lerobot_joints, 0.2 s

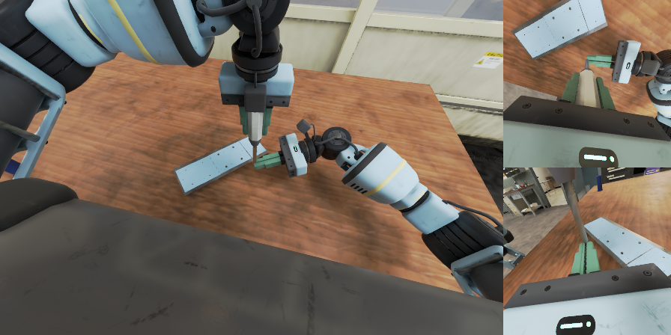R joints 83 25 -68 86 -52 59 -80, 455 54 846, -35 90 -25, 93 37 0, 2. L joints 128 24 -81 106 -80 100 93, 451 65 987, 0 0 -100, 16 -99 0, 30. Torso joints 359. Base. Camera 198 15 1245, 51 12 -85, 22 -97 0
{"right_j1.pos": 82.5, "right_j2.pos": 24.9, "right_j3.pos": -67.5, "right_j4.pos": 86.2, "right_j5.pos": -51.7, "right_j6.pos": 58.9, "right_j7.pos": -79.6, "right_grip.pos": 1, "left_j1.pos": 128.3, "left_j2.pos": 24.3, "left_j3.pos": -80.8, "left_j4.pos": 105.7, "left_j5.pos": -79.6, "left_j6.pos": 99.7, "left_j7.pos": 92.6, "left_grip.pos": 27, "t1.pos": 358.9, "forward.pos": 0.0, "left.pos": 0.0, "turn_left.pos": 0.0}

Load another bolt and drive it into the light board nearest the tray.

{"right_j1.pos": 82.7, "right_j2.pos": 24.9, "right_j3.pos": -67.2, "right_j4.pos": 86.4, "right_j5.pos": -51.3, "right_j6.pos": 59.0, "right_j7.pos": -79.5, "right_grip.pos": 0, "left_j1.pos": 128.1, "left_j2.pos": 24.3, "left_j3.pos": -81.0, "left_j4.pos": 105.8, "left_j5.pos": -79.8, "left_j6.pos": 99.5, "left_j7.pos": 92.7, "left_grip.pos": 13, "t1.pos": 358.9, "forward.pos": 0.1, "left.pos": 0.1, "turn_left.pos": 0.0}
